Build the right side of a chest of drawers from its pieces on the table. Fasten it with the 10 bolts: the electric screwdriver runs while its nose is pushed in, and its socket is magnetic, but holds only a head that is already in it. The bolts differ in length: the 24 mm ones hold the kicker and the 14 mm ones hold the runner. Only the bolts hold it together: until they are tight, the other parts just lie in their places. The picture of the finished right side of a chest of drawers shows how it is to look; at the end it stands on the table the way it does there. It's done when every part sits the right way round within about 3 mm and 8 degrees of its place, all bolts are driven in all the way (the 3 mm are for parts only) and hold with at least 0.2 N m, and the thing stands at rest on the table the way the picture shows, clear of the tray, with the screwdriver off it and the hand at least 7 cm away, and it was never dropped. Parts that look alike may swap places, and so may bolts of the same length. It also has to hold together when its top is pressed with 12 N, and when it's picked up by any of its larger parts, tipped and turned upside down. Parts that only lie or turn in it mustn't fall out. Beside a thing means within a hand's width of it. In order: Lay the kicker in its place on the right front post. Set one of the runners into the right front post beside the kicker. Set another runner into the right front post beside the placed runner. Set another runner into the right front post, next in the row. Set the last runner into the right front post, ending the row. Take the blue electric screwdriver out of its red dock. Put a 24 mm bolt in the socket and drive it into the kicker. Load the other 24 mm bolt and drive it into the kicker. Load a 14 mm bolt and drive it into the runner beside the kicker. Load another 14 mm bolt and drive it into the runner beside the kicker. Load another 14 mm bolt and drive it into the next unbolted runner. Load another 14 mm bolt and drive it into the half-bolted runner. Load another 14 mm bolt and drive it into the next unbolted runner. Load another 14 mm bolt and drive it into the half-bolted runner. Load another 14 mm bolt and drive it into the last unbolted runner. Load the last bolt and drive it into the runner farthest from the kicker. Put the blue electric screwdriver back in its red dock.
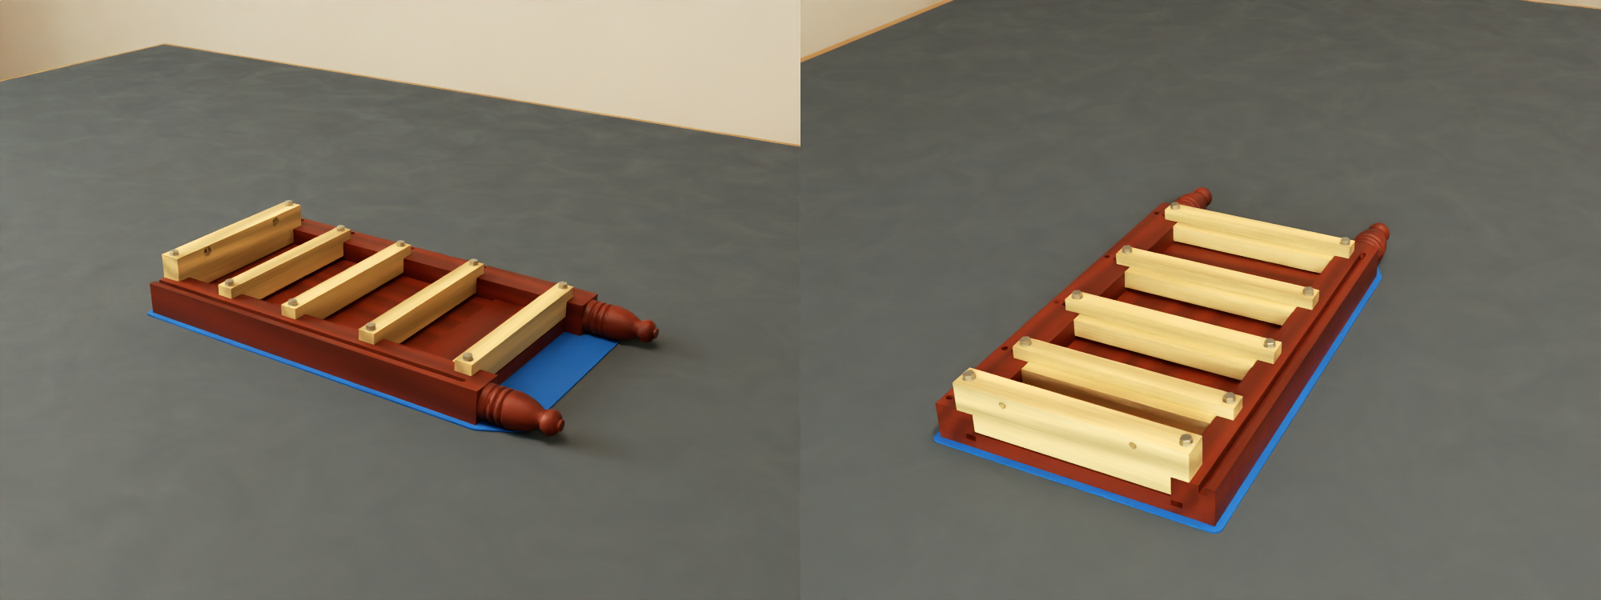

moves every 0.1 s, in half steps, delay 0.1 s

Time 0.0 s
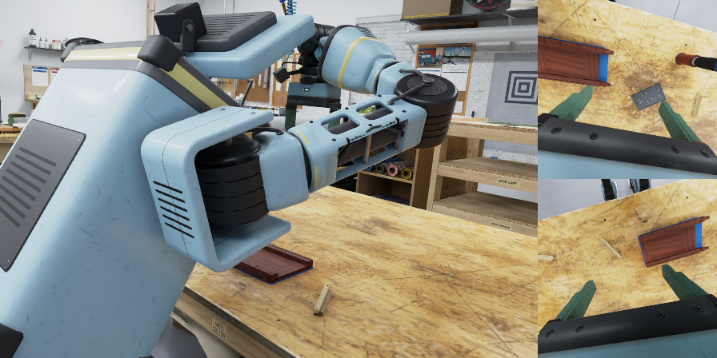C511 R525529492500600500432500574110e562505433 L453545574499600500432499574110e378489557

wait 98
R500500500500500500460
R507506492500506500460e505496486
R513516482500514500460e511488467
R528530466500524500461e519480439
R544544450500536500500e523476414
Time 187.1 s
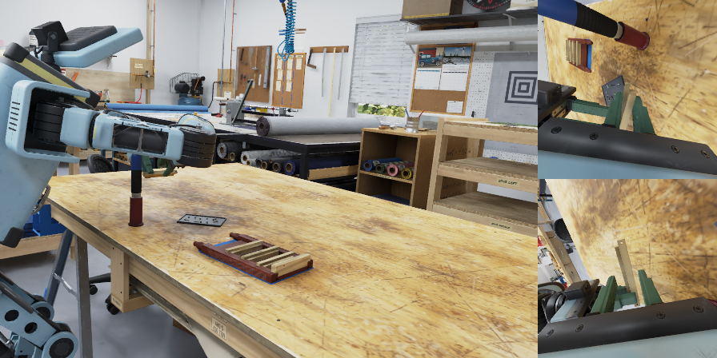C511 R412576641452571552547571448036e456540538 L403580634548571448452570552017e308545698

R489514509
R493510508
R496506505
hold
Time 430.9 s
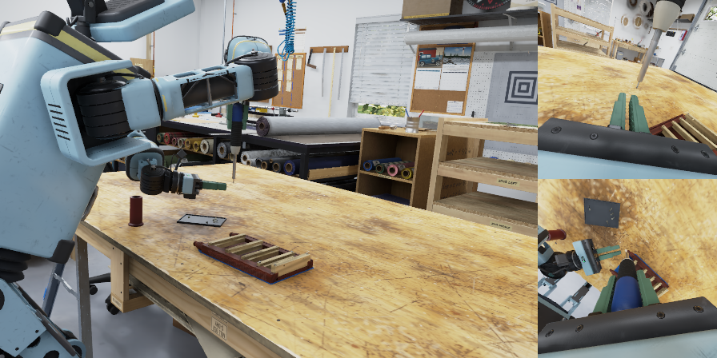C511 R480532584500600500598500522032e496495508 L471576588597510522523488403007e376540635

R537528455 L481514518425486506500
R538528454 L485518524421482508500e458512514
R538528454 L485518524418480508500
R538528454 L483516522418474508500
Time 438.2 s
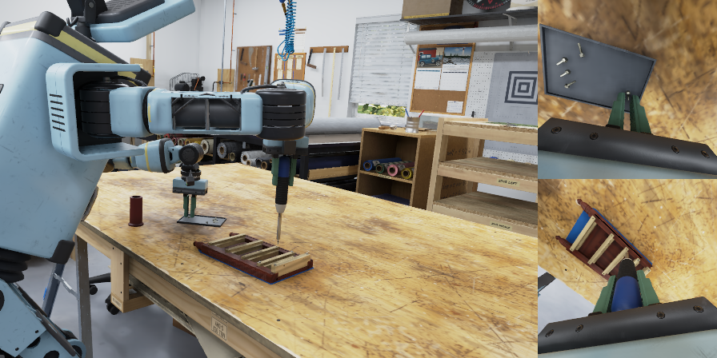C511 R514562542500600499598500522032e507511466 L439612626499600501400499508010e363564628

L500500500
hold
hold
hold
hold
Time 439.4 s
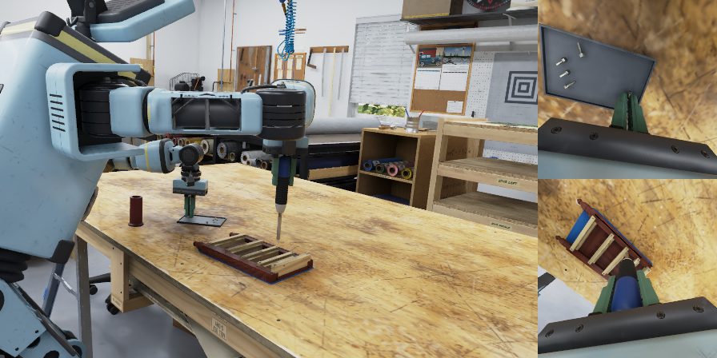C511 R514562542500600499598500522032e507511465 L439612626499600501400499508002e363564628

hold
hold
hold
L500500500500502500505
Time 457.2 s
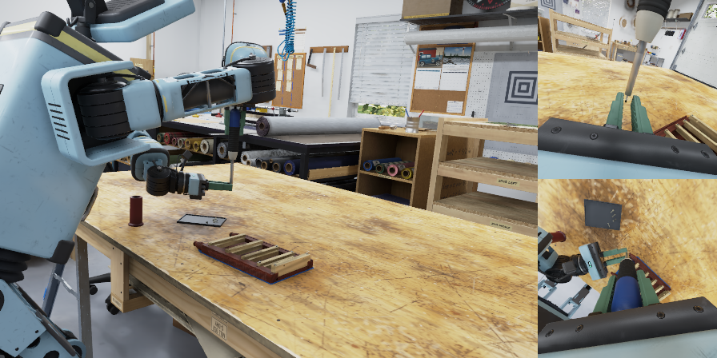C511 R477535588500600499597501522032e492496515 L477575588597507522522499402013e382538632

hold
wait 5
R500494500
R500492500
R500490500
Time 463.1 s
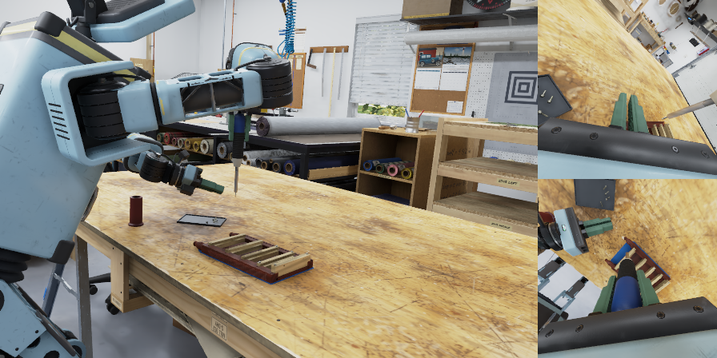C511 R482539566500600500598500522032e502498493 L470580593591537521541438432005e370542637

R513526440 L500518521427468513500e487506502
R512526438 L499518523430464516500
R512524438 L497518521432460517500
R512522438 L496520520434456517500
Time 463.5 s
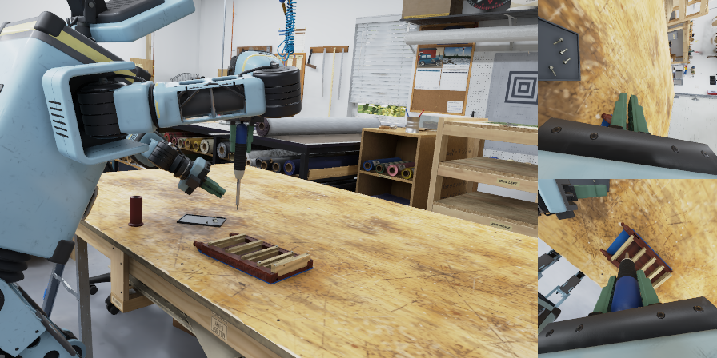C511 R485545553500600500598500522032e506502480 L470585598579558518561422487005e368544637

R513522440 L497518519437452517500
R514524438 L497516519440448519500
R516526437e500512431 L497516519443446519500
R516526437 L497516519447442520500
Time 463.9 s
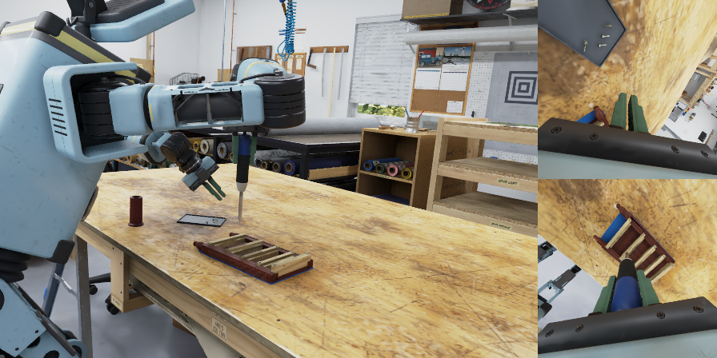C511 R488551539500600500598500522032e506506465 L470588602563576515564439546005e370547635

R516526439 L496518520449438522500
R514526445 L494520519455438521500e525512487
R513524452 L496518520459434522500
R510524458 L496516520463432524500
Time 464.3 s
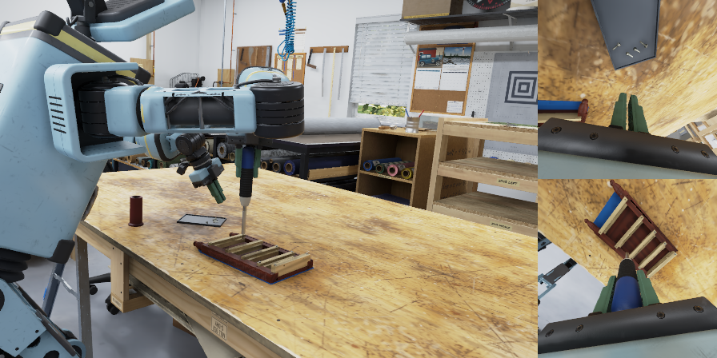C511 R491557527500600499597500522032e505510451 L469593607542590511537472589005e375550632

R508522467 L494514519466430523500
R505520473 L494516519469428526500
R505514483 L496514520476428527500
R501508490 L494512519481428528500e540492476
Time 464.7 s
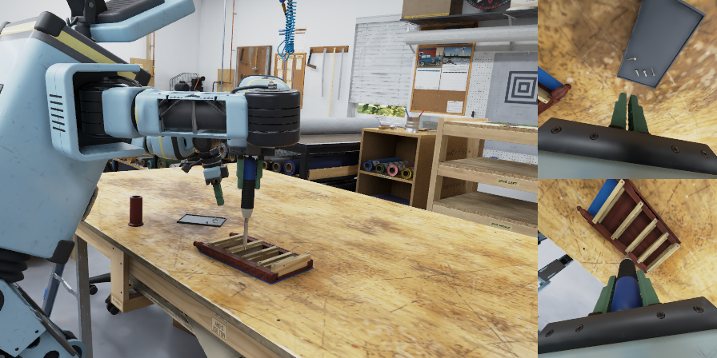C511 R492562521500600499598500522032e503512445 L468596611518598505487497599005e383551626

R500504494 L494516522486434525500
L496520526490444520500
L497530527494462516500
L501536533498482509500
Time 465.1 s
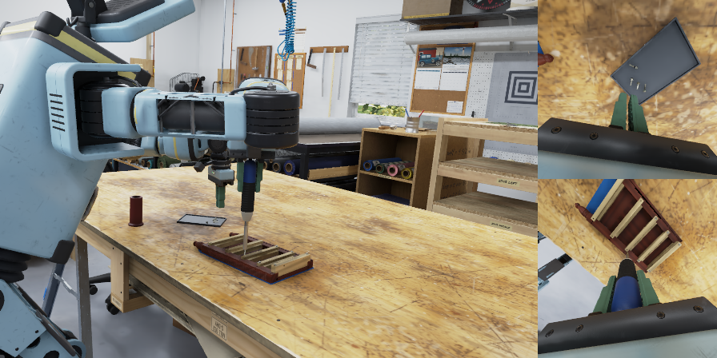C511 R492563520500600499598500522032e503513444 L467601616500600501447500585005e389550621

L503534530499494502500
L503526521
L501514511501500498500
hold
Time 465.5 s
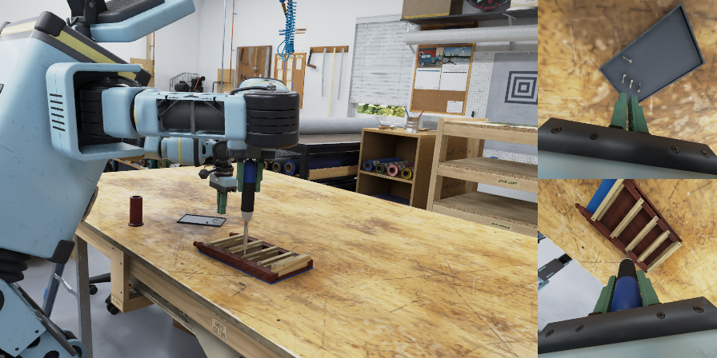C511 R492563520500600499598500522032e503513444 L467607621500600500445500583005e390551620

hold
hold
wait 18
L498502499
L496506499500502500500
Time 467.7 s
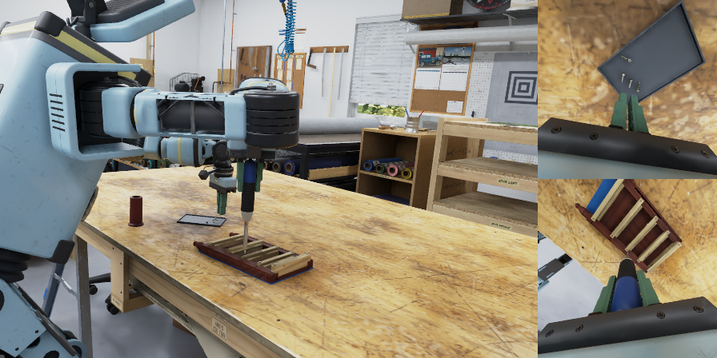C511 R492563520500600499598500522032e503513444 L467607621500600500445500583005e390551620

L494508498
L494508498500502500500
L493508496500502500500
L493508496500502500500
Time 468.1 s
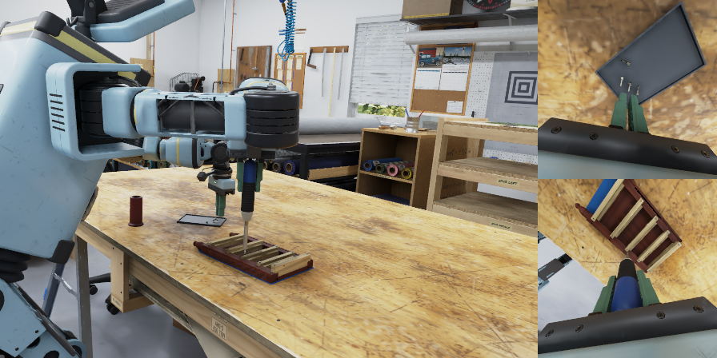C511 R492563520500600499598500522032e503513444 L466608620500600500446499584005e388553620

L493508496500502500500
L495508496500502500500
L497508497
L498508499
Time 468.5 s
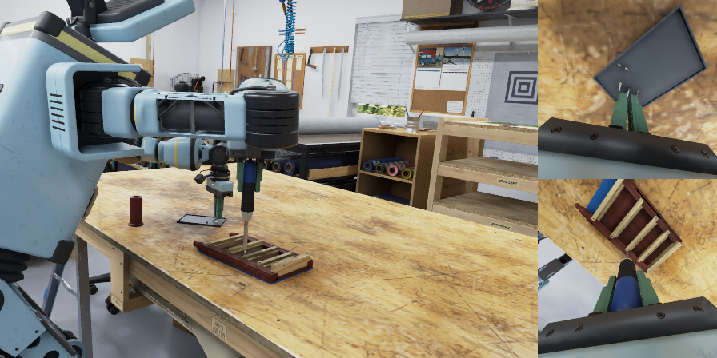C511 R492563520500600499598500522032e503513444 L465610620500600500447499585005e387554620

L498510499
L500510500
L500510500
L500510500
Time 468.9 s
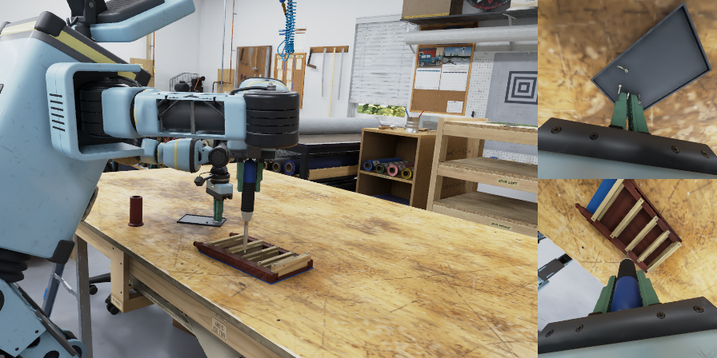C511 R492563520500600499598500522032e503513444 L465612620500600501447500585005e387555620

hold
L500500500
hold
hold
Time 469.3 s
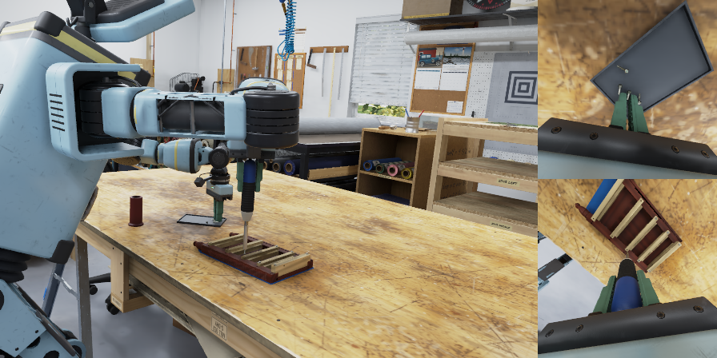C511 R492563520500600499598500522032e503513444 L465612619500600500447500585005e387555620

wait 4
L500500500500500500497
hold
L499500502
hold
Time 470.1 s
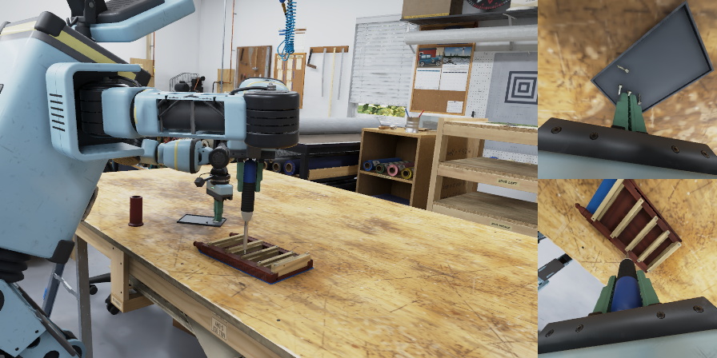C511 R492563520500600499598500522032e503513444 L465612620500600500447499585001e387555620

hold
hold
L498500499500500500505
hold
L500500500
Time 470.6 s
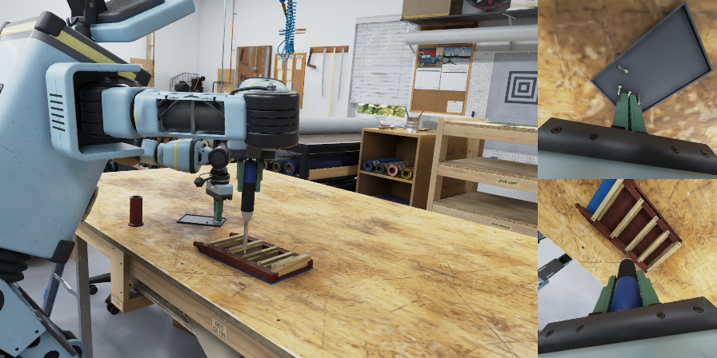C511 R492563520500600499598500522032e503513444 L464612620500600500447499585001e387555620

hold
hold
hold
hold
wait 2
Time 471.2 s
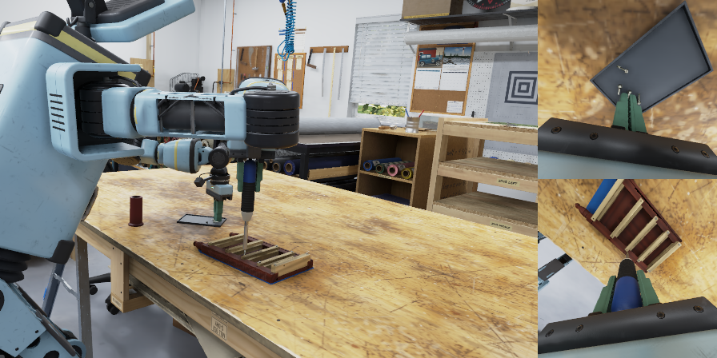C511 R492563520500600499598500522032e503513444 L465612620500600500447499585001e387555620

hold
hold
hold
hold
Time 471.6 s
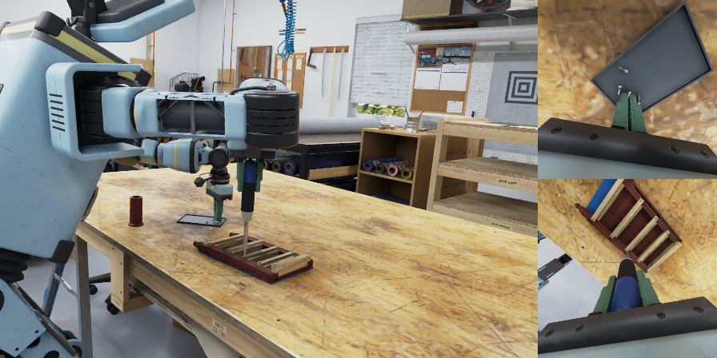C511 R492563520500600499598500522032e503513444 L465612620500600500447499585001e387555620

hold
hold
hold
hold
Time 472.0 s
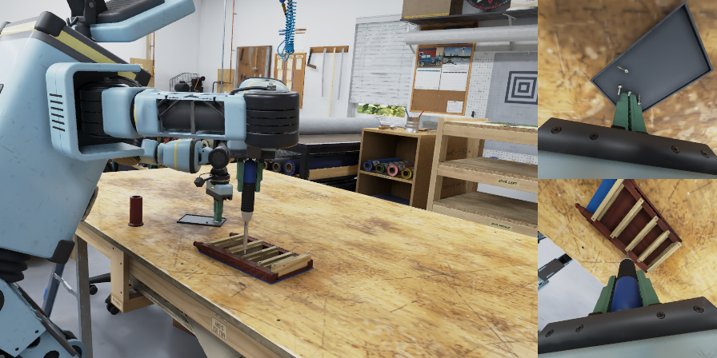C511 R492563520500600499598500522032e503513444 L465612620500600500447499585001e387555620

hold
hold
hold
R499502507 L500500500500500500505
R498506511
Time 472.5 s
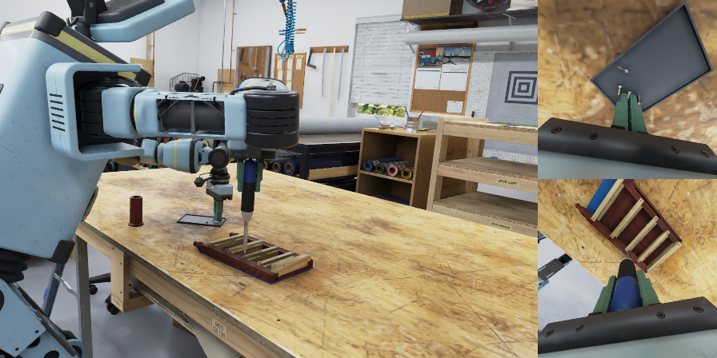C511 R492563520500600499598500522032e503513444 L465612619500600501447499585002e387555620

R498508509
R500508503
R500508500
R500508500
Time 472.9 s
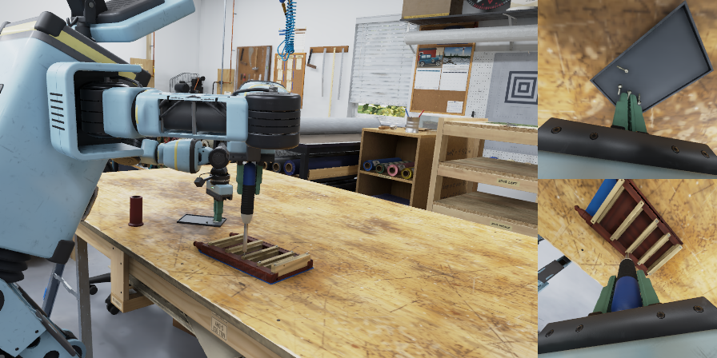C511 R492565522500600499598500522032e503514446 L465612620500600500447499585002e387555620

R500508500
R500508500
R500508500
R500508500
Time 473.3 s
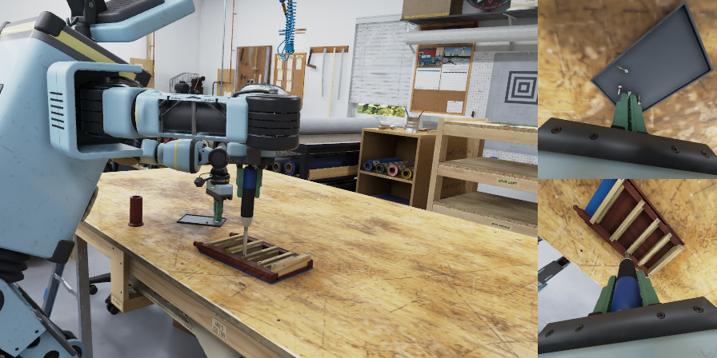C511 R492567522500600499598500522032e503514446 L464612620500600501447499585002e387555620

R500508500
hold
hold
R501506498
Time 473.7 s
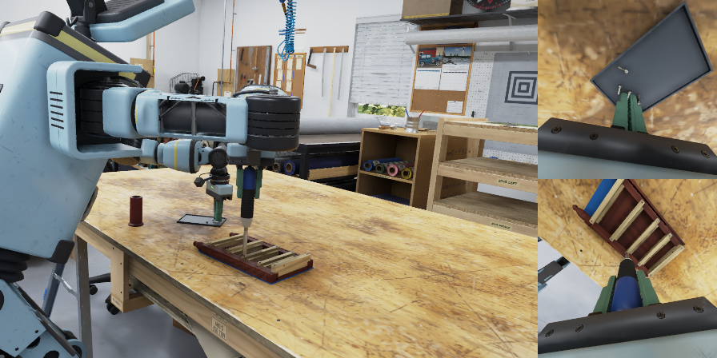C511 R492567522500600499598500522032e503514446 L464612620500600500447500585002e387555620

hold
R501508498
R500508500
R499506502
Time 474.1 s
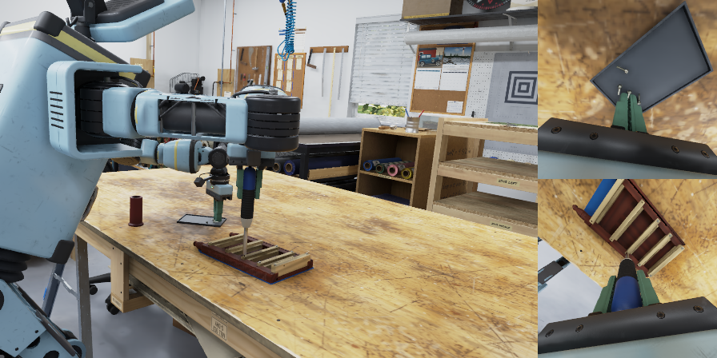C511 R492567522499600499598501522032e503515446 L464612619500600500447499585002e387555620

hold
R497506500
R498508499
hold
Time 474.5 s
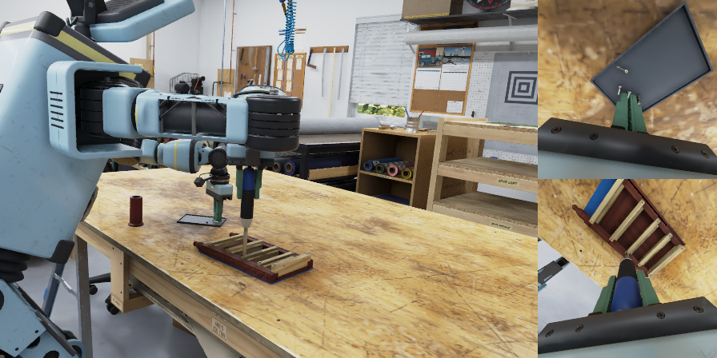C511 R492568522500600499598500522032e503515446 L464612619500600500447500585002e387555620

R500506497
hold
R503508497
hold
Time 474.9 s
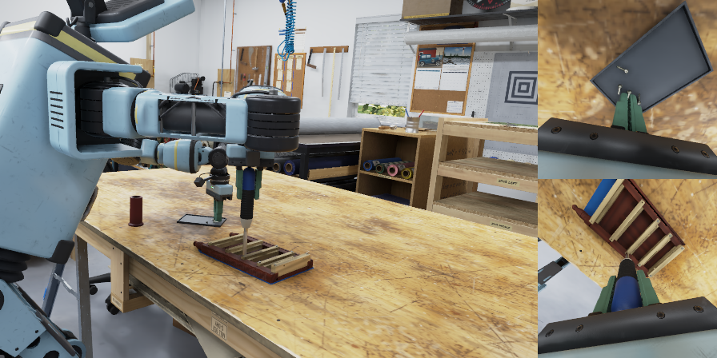C511 R492568522500600500597500522032e503515445 L464612620500600500447500585002e387555620

R501506498
R500506500
hold
R500508500
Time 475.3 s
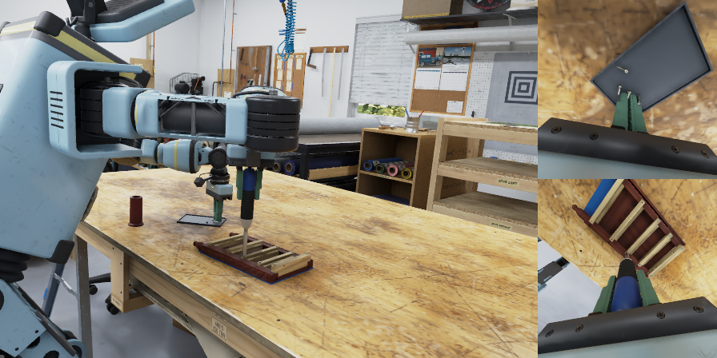C511 R492568522500600500598500522032e503515445 L464612620500600500447499585002e387555620

hold
hold
hold
hold
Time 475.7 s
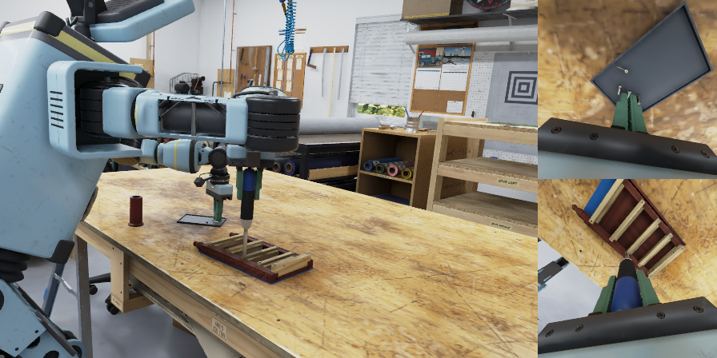C511 R492568522500600499598500522032e503515446 L464612620500600501447499585002e387555620

hold
R500508500
hold
hold
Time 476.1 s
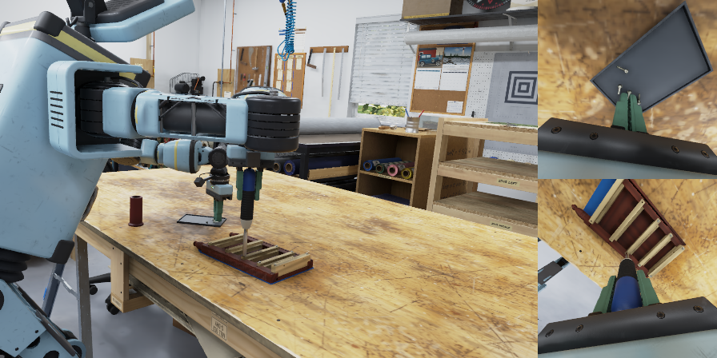C511 R492568522500600499598500522032e503515446 L464612620500600501447499585002e387555620

hold
hold
R501508498
hold
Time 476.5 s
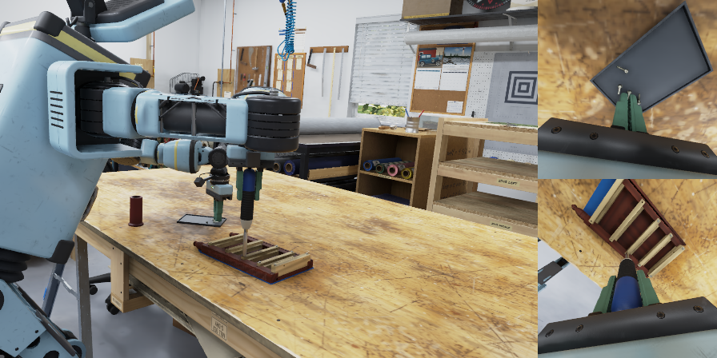C511 R492568522500600499598500522032e503515446 L464612620500600501447500585002e387555620

hold
hold
R498508499
hold
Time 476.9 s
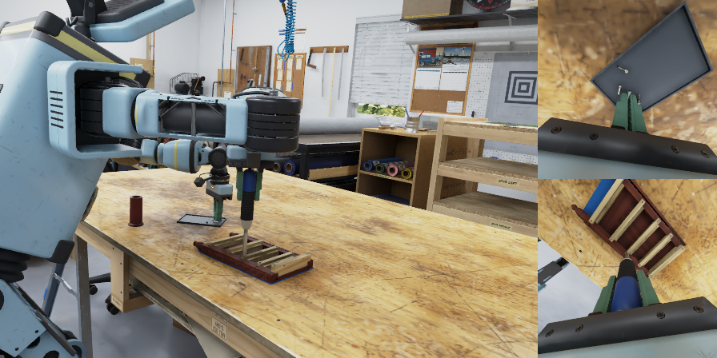C511 R492569522500600499598500522032e503515446 L464612620500600501447500585002e387555620

hold
hold
R501508498
hold
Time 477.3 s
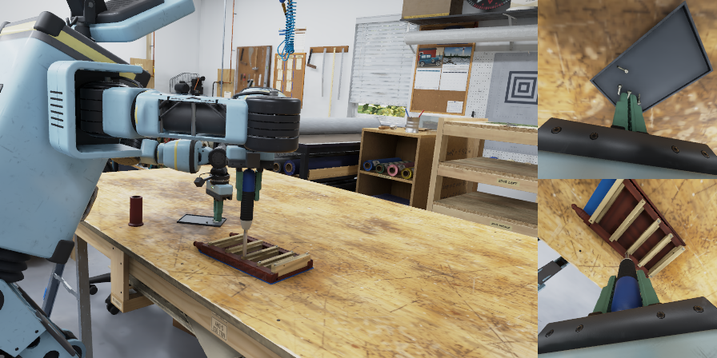C511 R492569522500600500597500522032e503515446 L464612620500600500447500585002e387555620

hold
hold
R500508500
hold
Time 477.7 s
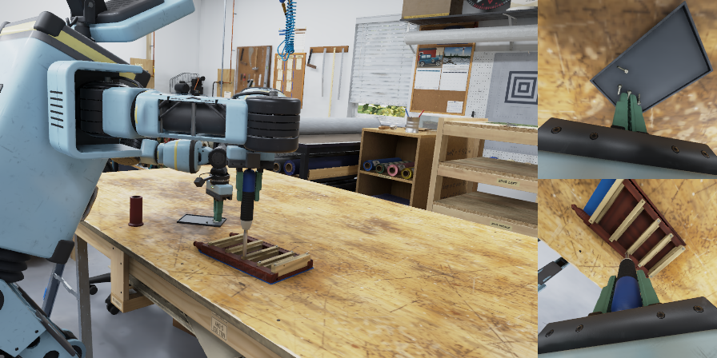C511 R492569522500600499597500522032e503515446 L464612620500600501447500585002e387555620

hold
hold
hold
hold
